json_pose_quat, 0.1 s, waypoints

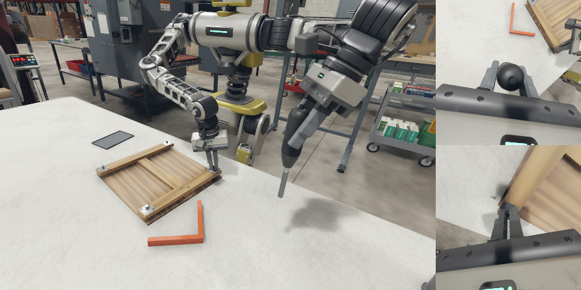R 336 156 51, -12 10 -99, 57 -81 -15, 6. L 475 426 305, 24 -35 -91, -82 -57 1, 36. Base. Camera 857 522 481, -73 -49 -48, -58 82 4
{"right": {"position": [0.336, 0.156, 0.051], "rotation": [0.065, -0.950, -0.304, 0.040], "gripper": 0.006}, "left": {"position": [0.475, 0.426, 0.305], "rotation": [0.102, 0.867, -0.450, 0.190], "gripper": 0.036}, "base": [0.000, 0.000, 0.000]}

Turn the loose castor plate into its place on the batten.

{"right": {"position": [0.335, 0.157, 0.051], "rotation": [0.070, -0.946, -0.314, 0.045], "gripper": 0.000}, "left": {"position": [0.474, 0.427, 0.305], "rotation": [0.102, 0.864, -0.454, 0.191], "gripper": 0.026}, "base": [-0.001, 0.000, 0.000]}
